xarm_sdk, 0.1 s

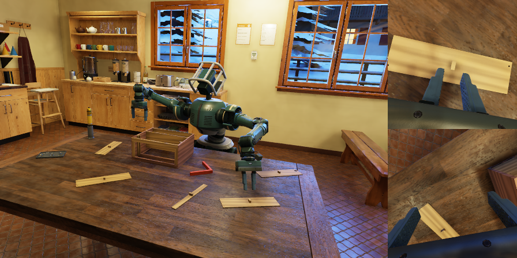R 371 -359 954, 0 1 -100, 0 100 1, 110. L 609 570 824, 34 29 -90, 65 -76 0, 28. Base. Camera 1606 895 1369, -81 -52 -27, -55 83 5
right.set_servo_cartesian([370.9, -359.4, 954.3, 179.7, -0.2, 180.0])
right.set_gripper_position(850)
left.set_servo_cartesian([609.4, 570.4, 823.5, 179.9, -26.2, 40.6])
left.set_gripper_position(216)
base.move(0.0, 0.0, 0.0)

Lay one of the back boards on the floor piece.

right.set_servo_cartesian([371.0, -359.3, 954.2, 179.7, -0.2, 180.0])
left.set_servo_cartesian([617.9, 576.0, 803.4, 179.9, -26.2, 40.6])
base.move(-0.3, 0.1, 0.0)
